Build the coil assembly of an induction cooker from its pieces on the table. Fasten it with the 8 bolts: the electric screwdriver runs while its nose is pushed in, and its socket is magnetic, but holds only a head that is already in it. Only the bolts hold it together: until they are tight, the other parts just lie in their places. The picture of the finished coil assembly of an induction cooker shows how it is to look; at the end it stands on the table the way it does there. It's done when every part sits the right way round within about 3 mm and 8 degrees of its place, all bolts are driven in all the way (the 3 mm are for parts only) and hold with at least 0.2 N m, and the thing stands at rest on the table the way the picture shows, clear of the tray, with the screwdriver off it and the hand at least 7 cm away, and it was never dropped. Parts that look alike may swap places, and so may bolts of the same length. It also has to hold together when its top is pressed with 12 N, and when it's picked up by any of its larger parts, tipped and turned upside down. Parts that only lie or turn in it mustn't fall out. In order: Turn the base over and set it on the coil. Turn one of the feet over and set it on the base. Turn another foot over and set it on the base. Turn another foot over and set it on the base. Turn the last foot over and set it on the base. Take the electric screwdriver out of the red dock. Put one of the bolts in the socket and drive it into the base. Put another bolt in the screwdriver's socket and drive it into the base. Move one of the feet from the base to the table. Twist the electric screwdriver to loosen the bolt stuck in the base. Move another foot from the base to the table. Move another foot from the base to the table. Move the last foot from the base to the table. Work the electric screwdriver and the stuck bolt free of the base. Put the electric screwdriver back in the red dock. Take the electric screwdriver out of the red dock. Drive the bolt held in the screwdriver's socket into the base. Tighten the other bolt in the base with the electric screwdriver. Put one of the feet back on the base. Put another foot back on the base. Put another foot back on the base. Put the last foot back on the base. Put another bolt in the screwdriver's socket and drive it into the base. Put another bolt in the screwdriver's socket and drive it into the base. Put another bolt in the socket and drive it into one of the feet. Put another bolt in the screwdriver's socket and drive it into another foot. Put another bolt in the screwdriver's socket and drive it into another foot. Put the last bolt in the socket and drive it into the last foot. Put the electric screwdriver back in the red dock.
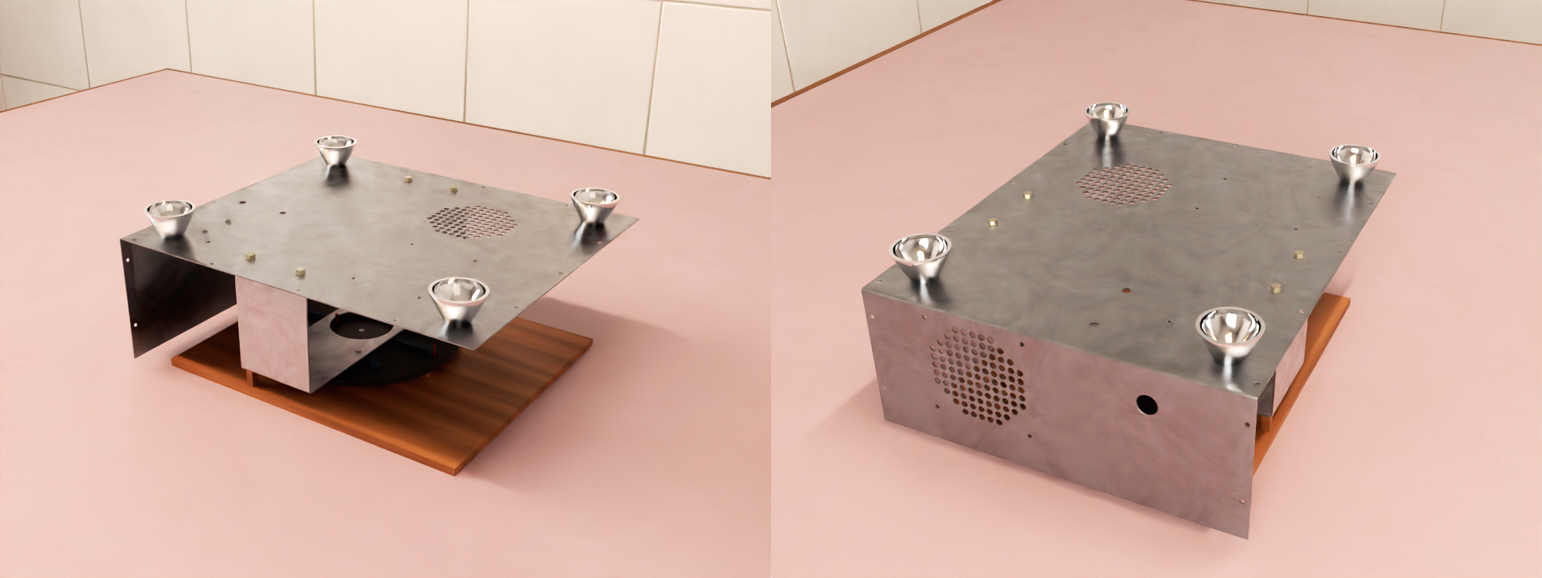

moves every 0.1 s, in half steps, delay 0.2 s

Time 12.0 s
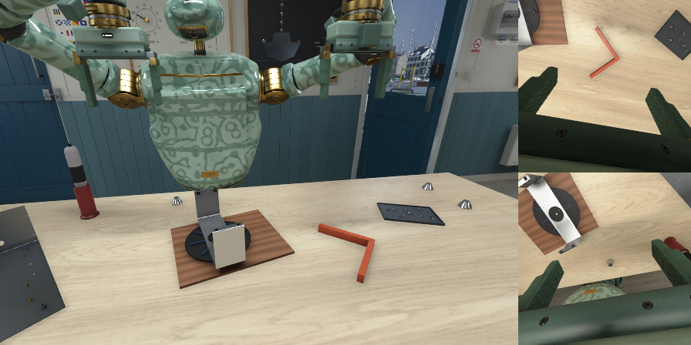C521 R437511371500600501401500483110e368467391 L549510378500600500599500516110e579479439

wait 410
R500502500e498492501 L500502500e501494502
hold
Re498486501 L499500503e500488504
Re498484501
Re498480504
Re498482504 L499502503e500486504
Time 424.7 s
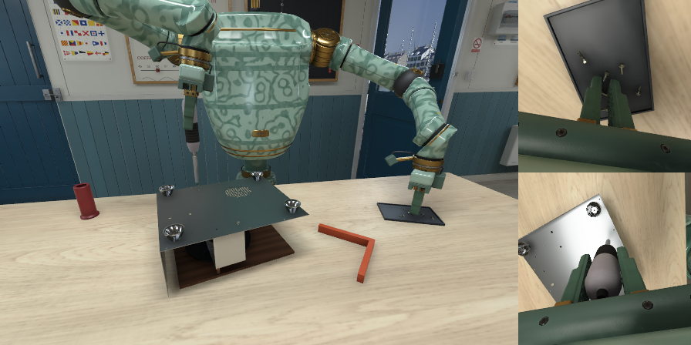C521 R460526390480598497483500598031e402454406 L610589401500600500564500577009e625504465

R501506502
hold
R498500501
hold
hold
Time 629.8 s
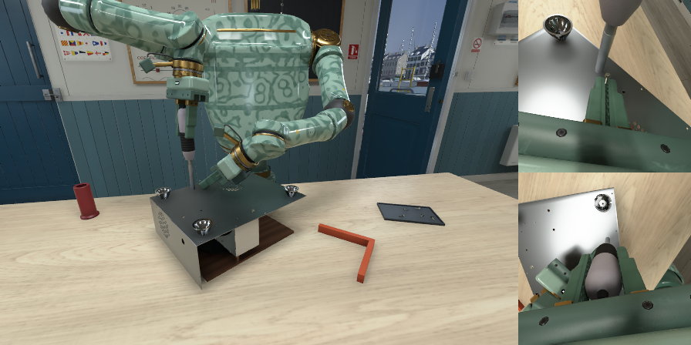C521 R457531391488598487428500570031e394461409 L464564392423560521526501596002e559525431

hold
hold
hold
hold
hold
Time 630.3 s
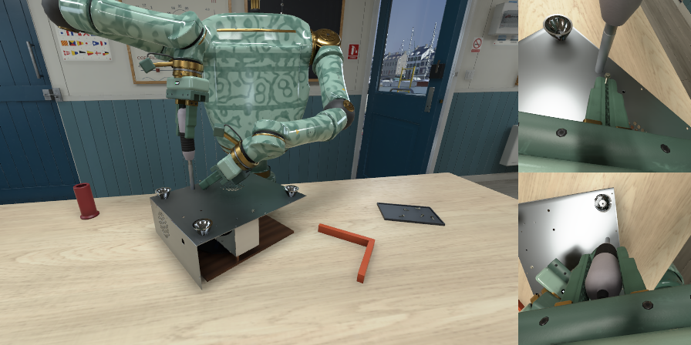C521 R457531391488598487428500570031e394461409 L464564393423560521526501596002e559525431

hold
hold
hold
hold
hold
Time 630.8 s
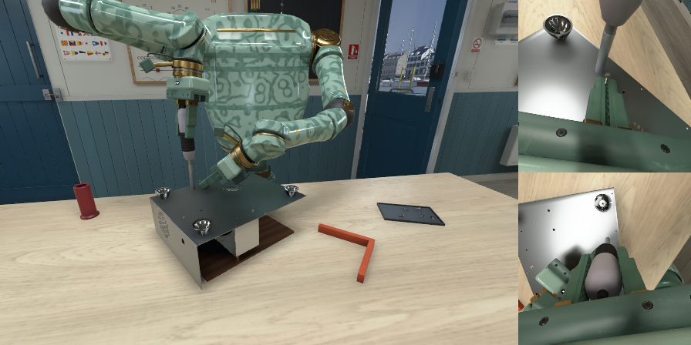C521 R457531391488598487428500570031e394461409 L464564393423560521526501596002e559525431

hold
hold
hold
hold
hold
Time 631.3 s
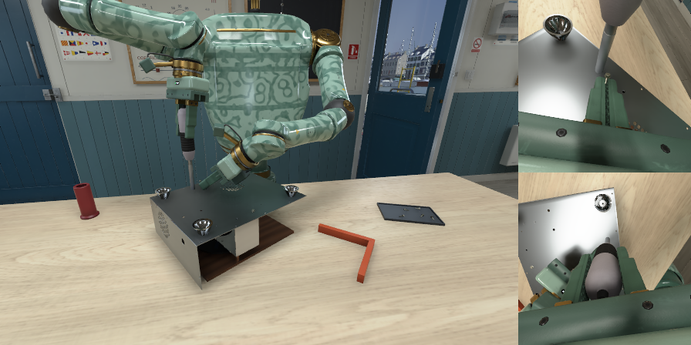C521 R457531391488598487428500570031e394461409 L464564393423560521526501596002e559525431

R501494502499500498500
R501496502
R501498502500500500500
R501500502
R499502503498500501500
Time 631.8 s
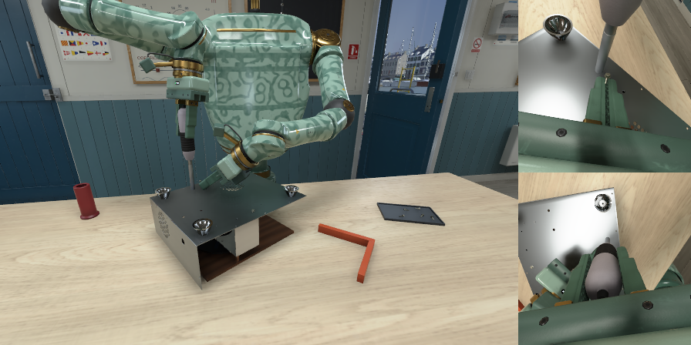C521 R457531391488598487428500570031e394461409 L464564393423561521526501596002e559525431

hold
R498504501
hold
hold
hold
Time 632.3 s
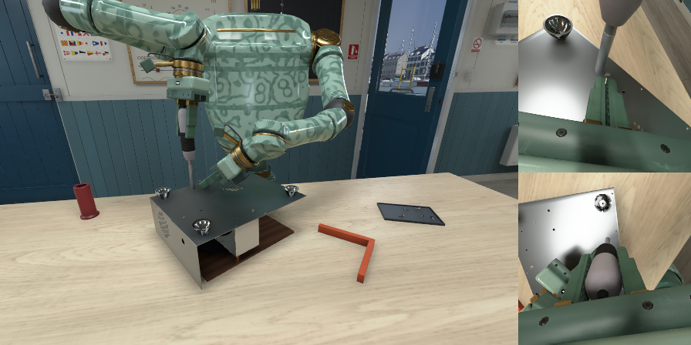C521 R457531391487598487428500570031e395461409 L464564393423561520526501596002e559525431

hold
hold
hold
hold
hold
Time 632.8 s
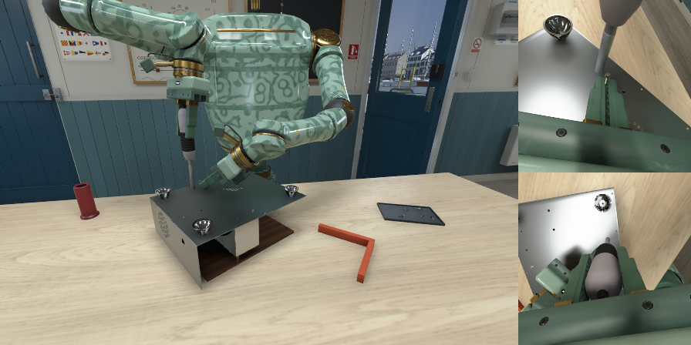C521 R457531391487598487428500570031e395461409 L464564393423561520526501596002e559525431

hold
hold
hold
hold
hold
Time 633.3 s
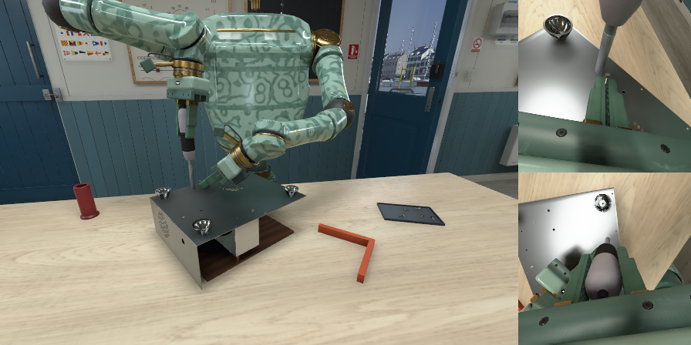C521 R457531391487598487428500570031e395461409 L464564393423560520526501596002e559525431

R500504500501500502500
hold
R502504499
R502504499502500503500
hold
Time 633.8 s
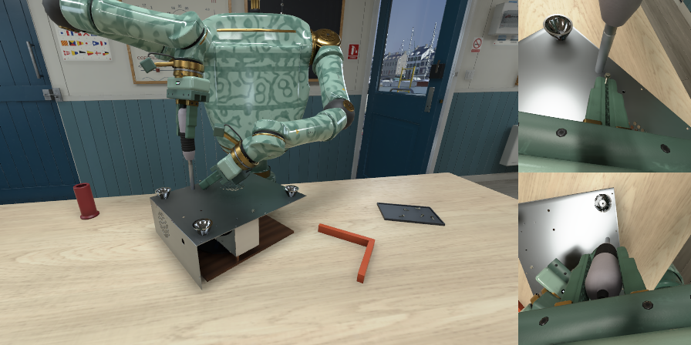C521 R457531391487598488428499570031e395461408 L464564393423561520526501596002e559525431

R502504499
hold
hold
hold
hold
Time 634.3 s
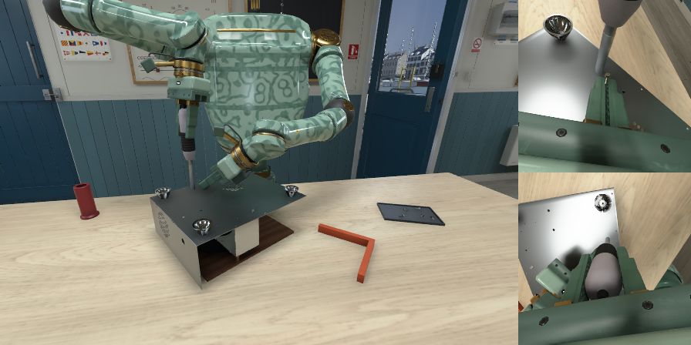C521 R458531391487598488428499570031e395461408 L464564393423561520526501596002e559525431

R502504499
hold
hold
hold
hold
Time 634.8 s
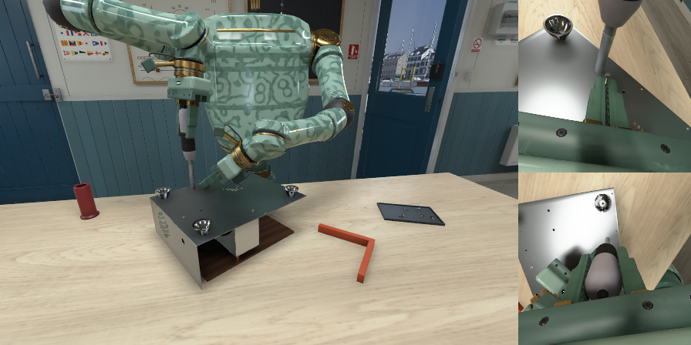C521 R458531391487598488428499570031e395461408 L464564393423561520526501596002e559525431

hold
hold
hold
R502504496502500503500
hold
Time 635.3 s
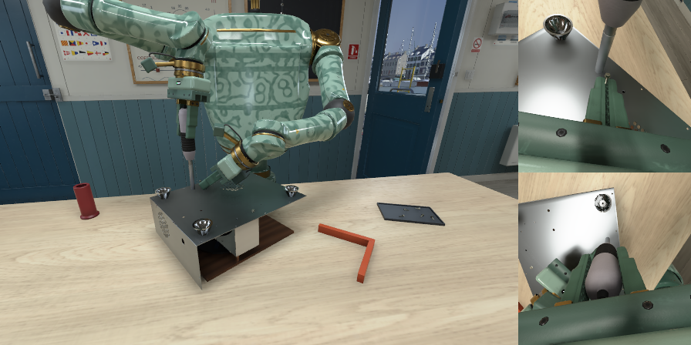C521 R458531391486598488428499570031e396461408 L464564393423561520526501596002e559525431

R502506496502498503500
R504506495
R504504495503500505500
hold
hold
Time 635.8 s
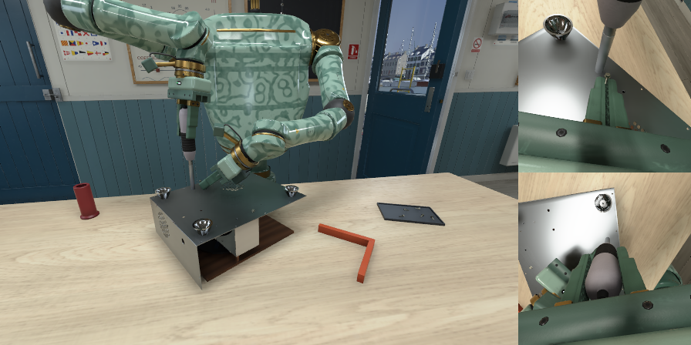C521 R458531391486598488428498570031e396460407 L464564393423561520526501596002e559525431

hold
hold
hold
hold
hold
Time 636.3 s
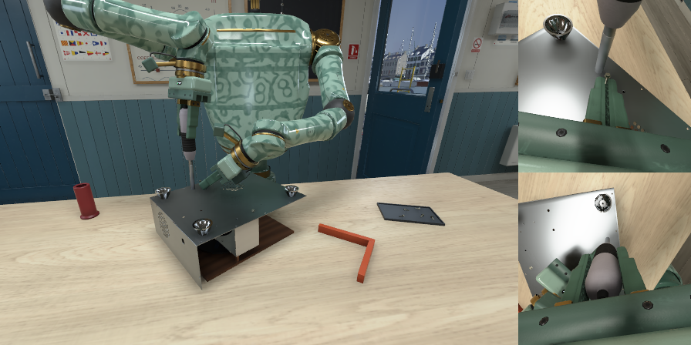C521 R458531391486598488428498570031e397460407 L464564393423561520526501597002e559525431

hold
hold
hold
hold
R503506493
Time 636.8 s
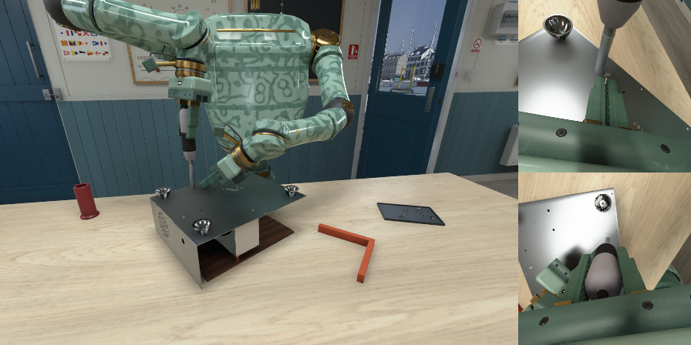C521 R458531391486598488428498570031e397460407 L464564393423561520526501597002e559525431

hold
R505504492505500504500
hold
R508504493
hold
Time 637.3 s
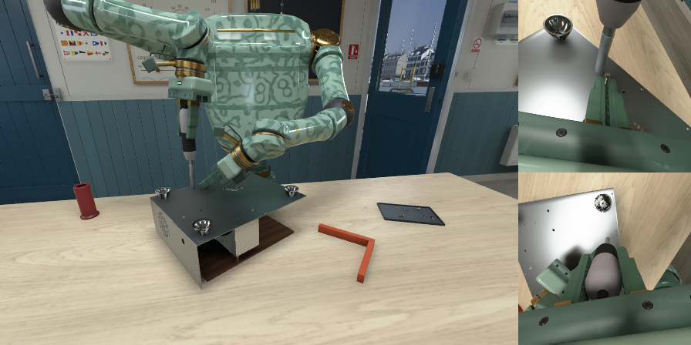C521 R458531390485598489429497570031e397460407 L464564393423561520526501597002e559525431

R507504491505498504500
hold
hold
hold
hold
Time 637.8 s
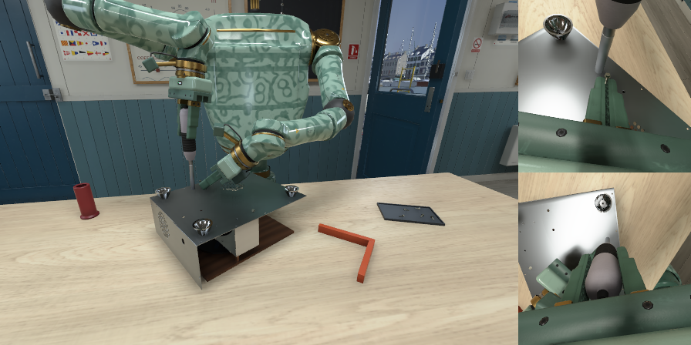C521 R458531390485598489428497570031e397460407 L464564393423561520526501597002e559525431

hold
hold
hold
hold
hold
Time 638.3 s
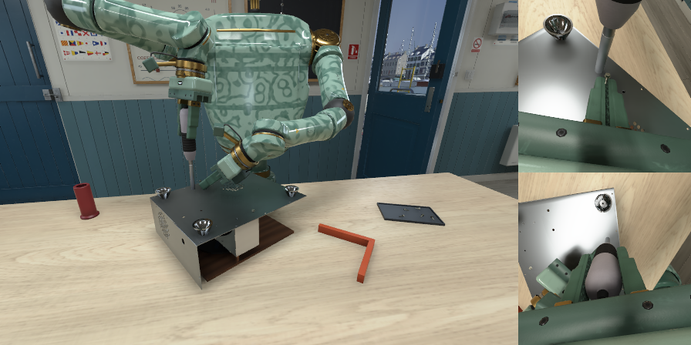C521 R458531390485598489428497570031e397460407 L464564393423561520526501597002e559525431

hold
hold
hold
hold
hold
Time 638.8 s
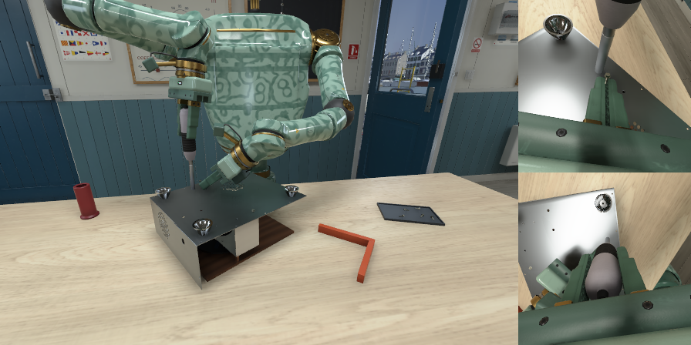C521 R458531390485598489428497569031e397460407 L464564393423561520526501597002e559525431

hold
hold
hold
hold
hold
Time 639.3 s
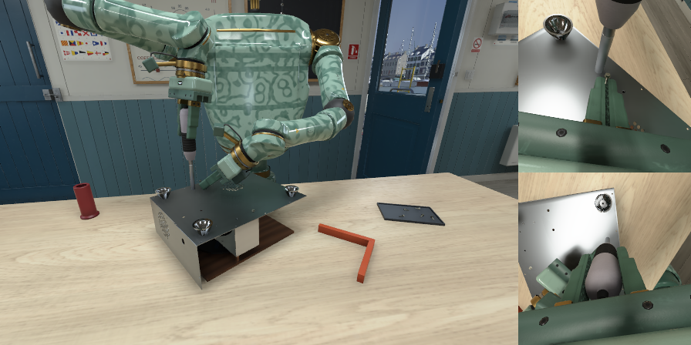C521 R458531390485598489428497570031e397460407 L464564393423561520526501597002e559525431

hold
hold
hold
hold
hold
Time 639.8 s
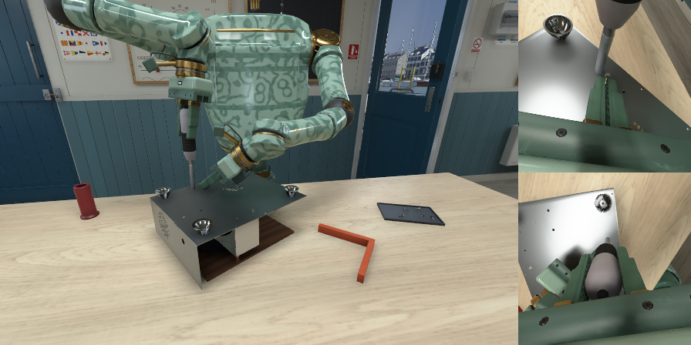C521 R458531390485598489428497569031e397460407 L464564393423561520526501597002e559525431

hold
hold
hold
hold
hold
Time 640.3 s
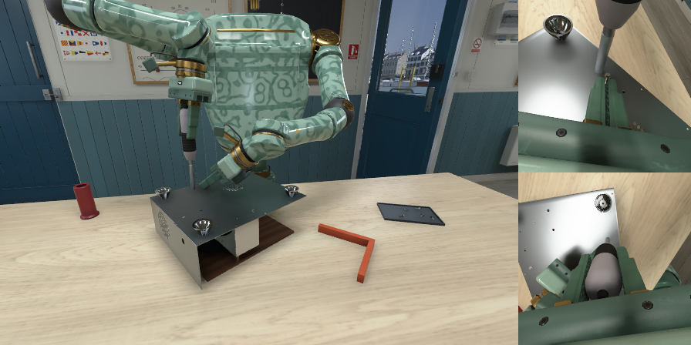C521 R458531390485598489428497570031e397460407 L464564393423561520526501597002e559525431

hold
hold
hold
hold
hold
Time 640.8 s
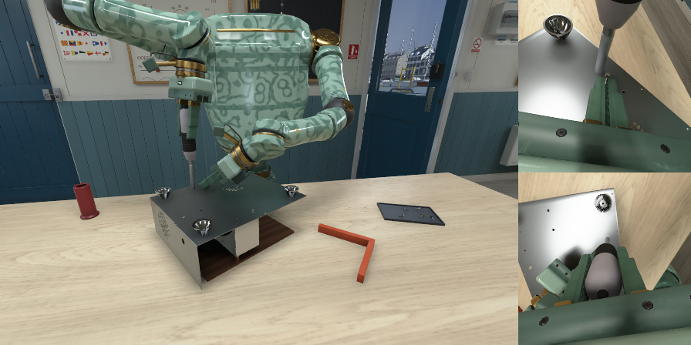C521 R458531390485598489428497570031e397460407 L464564393423561520526501597002e559525431

hold
hold
hold
hold
hold
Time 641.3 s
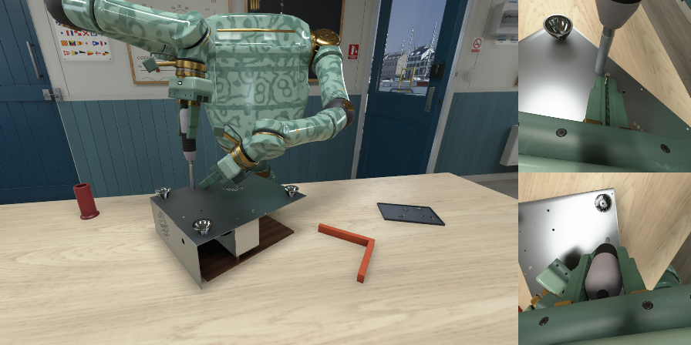C521 R458531390485598489428497570031e397460407 L464564393423561520526501597002e559525431

hold
hold
hold
hold
hold
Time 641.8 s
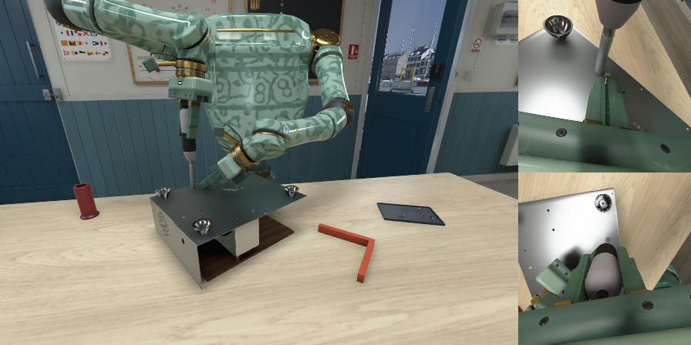C521 R458531390485598489428497570031e397460407 L464564393423561520526501597002e559525431

hold
hold
hold
hold
hold
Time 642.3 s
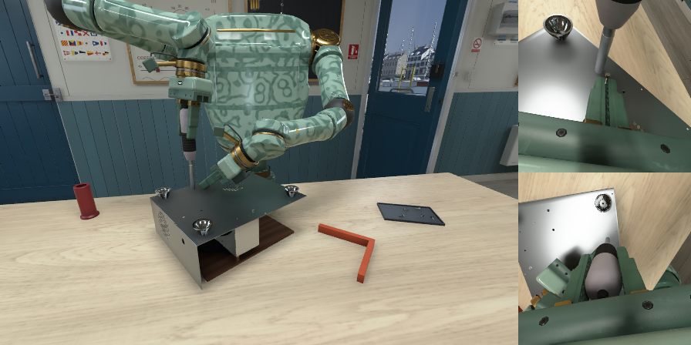C521 R458531390485598489428497569031e397460407 L464564393423561520526501597002e559525431

hold
hold
hold
hold
hold
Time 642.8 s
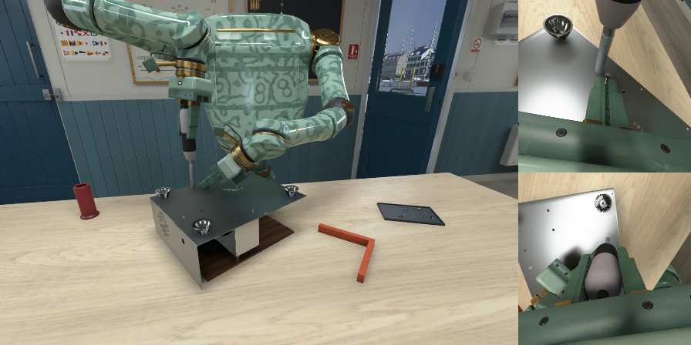C521 R458531390485598489428497570031e397460407 L464564393423561520526501597002e559525431

hold
hold
hold
hold
hold
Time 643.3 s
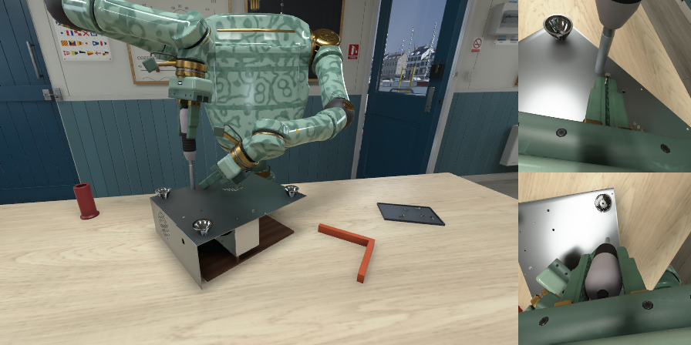C521 R458531390485598489428497570031e397460407 L464564393423561520526501597002e559525431

hold
hold
hold
hold
hold
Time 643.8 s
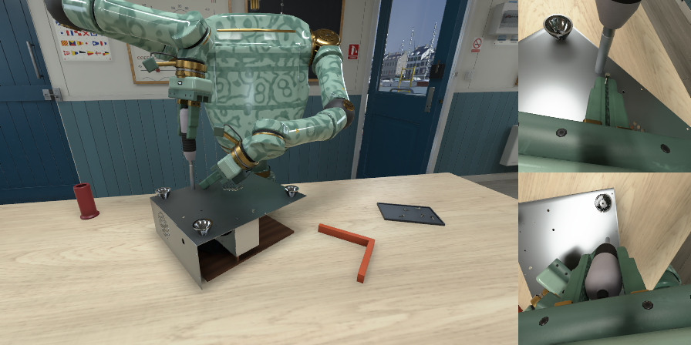C521 R458531390485598489428497569031e397460407 L464564393423561520526501597002e559525431

hold
hold
hold
hold
hold
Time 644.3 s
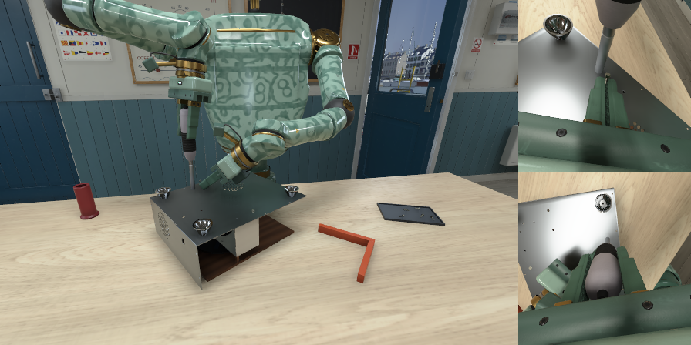C521 R458531390485598489428497570031e397460407 L464564393423561520526501597002e559525431

hold
hold
hold
hold
hold
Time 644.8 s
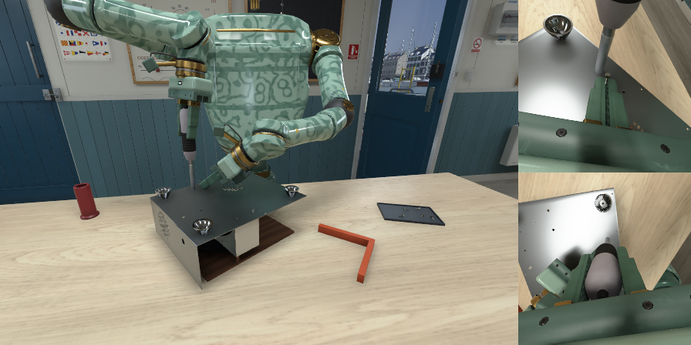C521 R458531390485598489428497569031e397460407 L464564393423561520526501597002e559525431

hold
hold
hold
hold
hold
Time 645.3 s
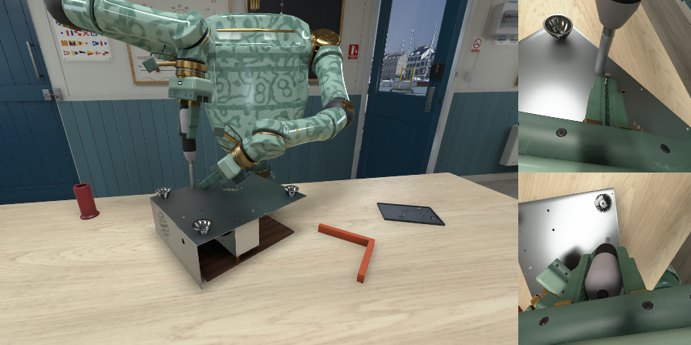C521 R458531390485598489428497570031e397460407 L464564393423561520526501597002e559525431

hold
hold
hold
hold
hold
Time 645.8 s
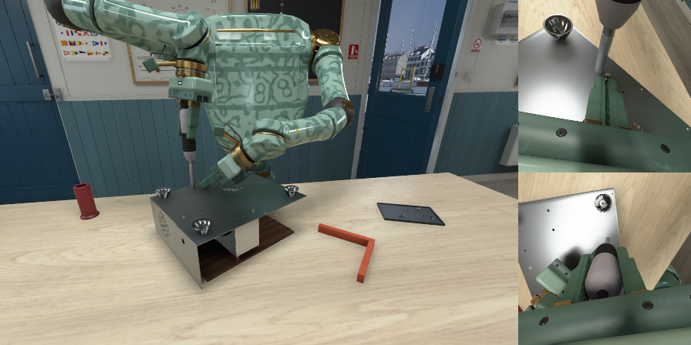C521 R458531390485598489428497569031e397460407 L464564393423561520526501597002e559525431

R507502491
R507502491506500506500
R508502490
hold
R509502488
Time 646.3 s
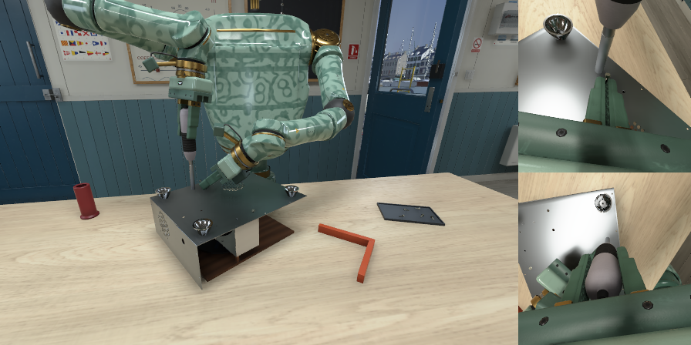C521 R458531390485598489428497570031e398460407 L464564393423561520526501597002e559525431

hold
hold
hold
hold
hold
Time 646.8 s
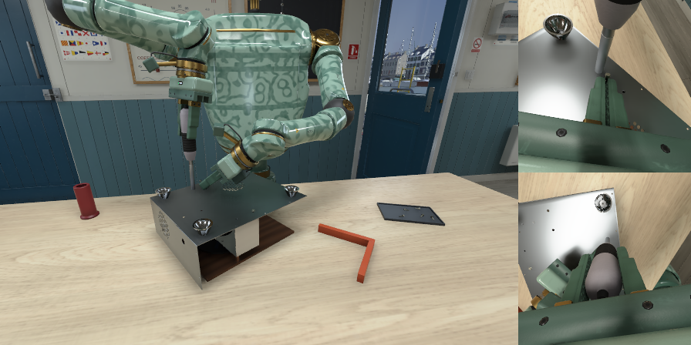C521 R458531390485598489428496570031e398460406 L464564392424561520526501597002e559525431

hold
hold
hold
hold
hold
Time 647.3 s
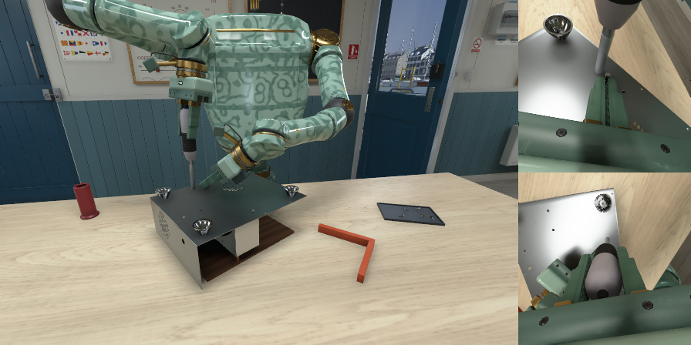C521 R458531390485598490428496570031e398460406 L464564392424561520526501597002e559525431

hold
hold
R509502488506498506500
hold
hold
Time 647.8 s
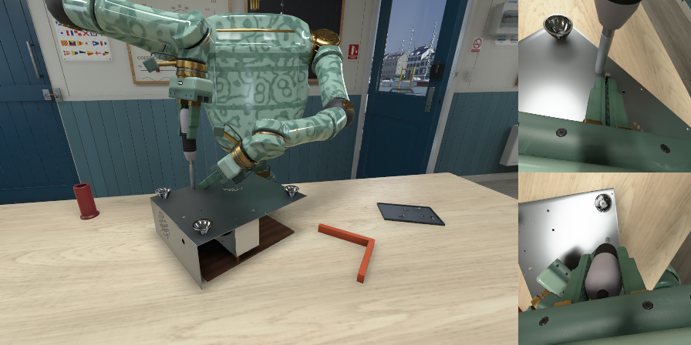C521 R459531390484598490428496569031e398460406 L464564392424561520526501597002e559525431

R509502488506500506500
hold
R511500487
R511500487507500508500
hold
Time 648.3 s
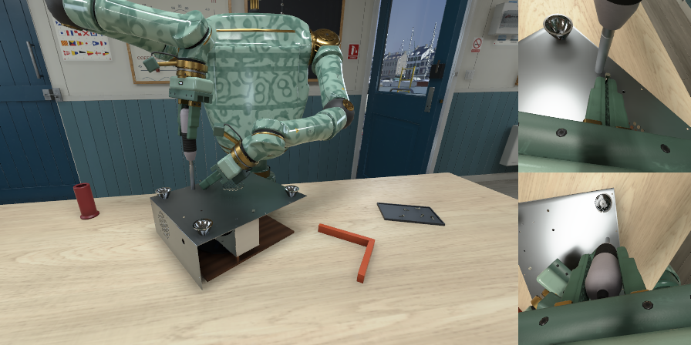C521 R459531390484598490428496570031e398460406 L464564392424561520526501597002e559525431

R511502487
hold
hold
hold
hold
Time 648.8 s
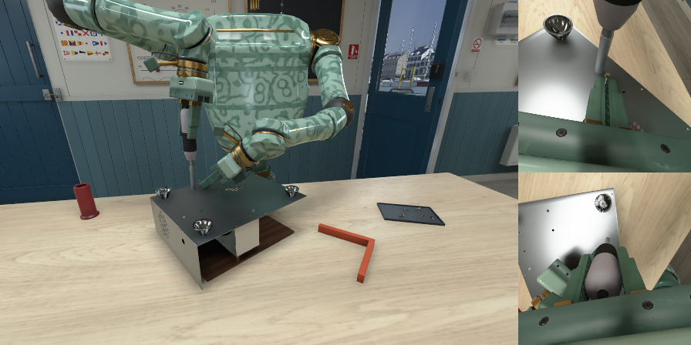C521 R459531390484598490429495570031e399460406 L464564392424561520526501597002e559525431

hold
hold
hold
hold
hold
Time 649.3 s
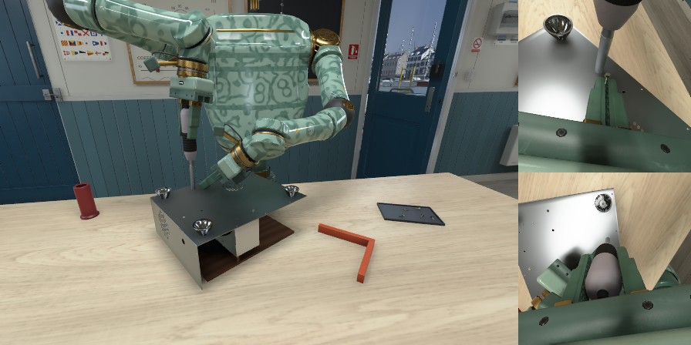C521 R459531390484598490428495570031e399460406 L464564392424561520526501597002e559525431

hold
hold
R510502485
R511502484509498507500
R513502483
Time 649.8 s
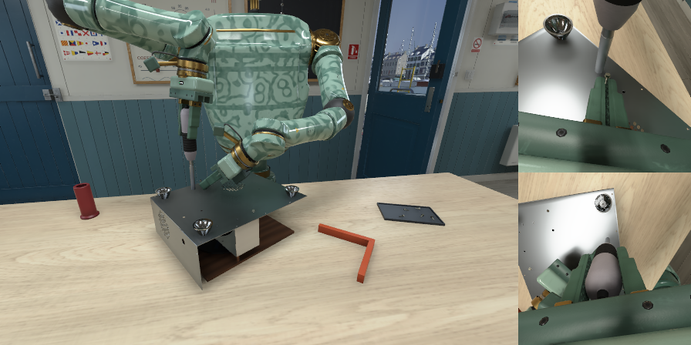C521 R459531390484598490428495570031e399460406 L464564392424561520526501597002e559525431

R512502486507500508500
R512502486
hold
R512502486509498507500
hold
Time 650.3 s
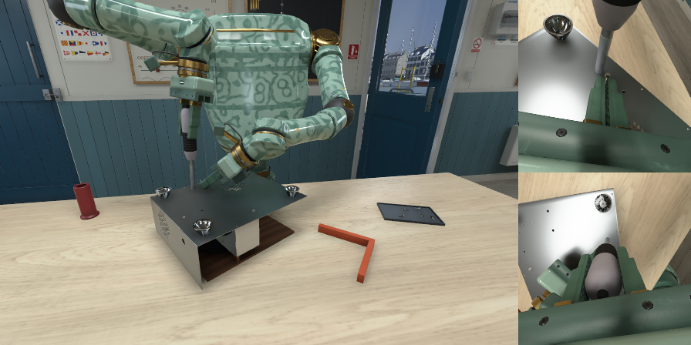C521 R459531389483598491429494570031e400460406 L465563392424561520526501597002e559524430

hold
hold
hold
hold
hold
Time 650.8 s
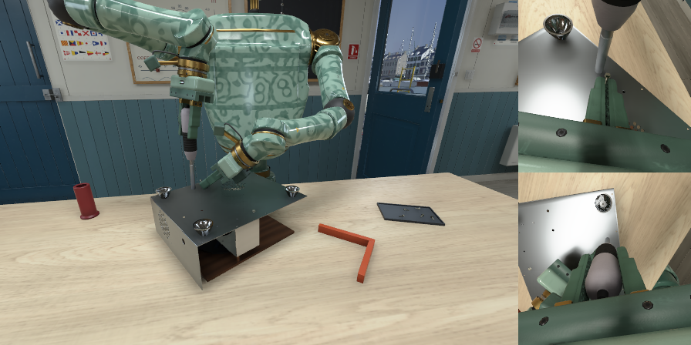C521 R459531389483598491428494570031e400460405 L465563392424561520526501597002e559524430

hold
hold
hold
R512504486
hold
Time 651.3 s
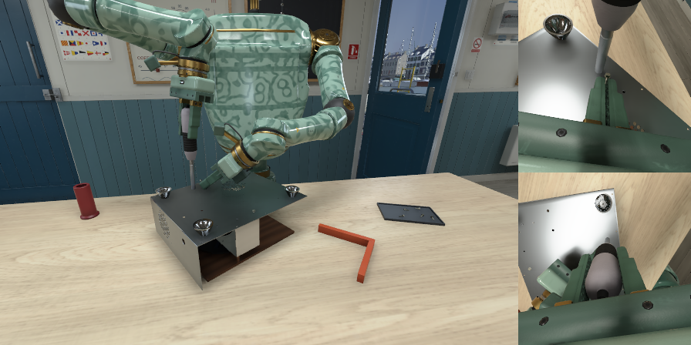C521 R459531389483598491428494570031e400460405 L465563392424561520526501597002e559524430

R515504486510498508500
hold
R514506485
R514506485510500508500 L501536506
hold
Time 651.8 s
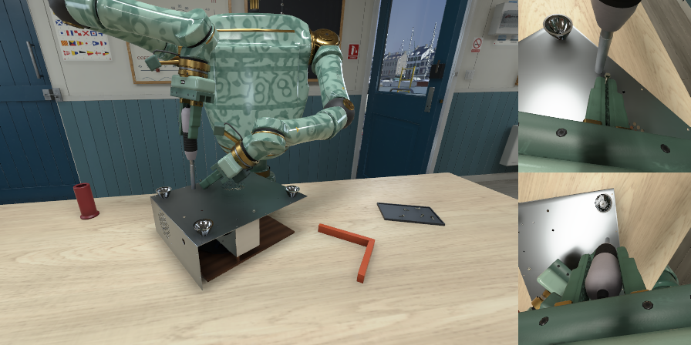C521 R459531389482598491428493570031e401459405 L465563392424562519526502597002e559524430

hold
hold
L501536506
R512506486
hold
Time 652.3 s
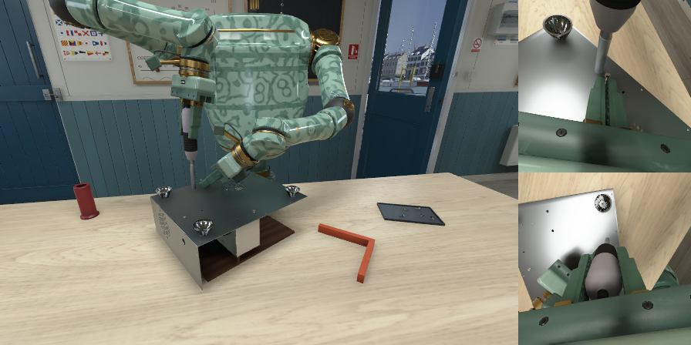C521 R460531389482598491429493570031e401459405 L465563392424562519526502597002e559524430

hold
hold
hold
hold
hold
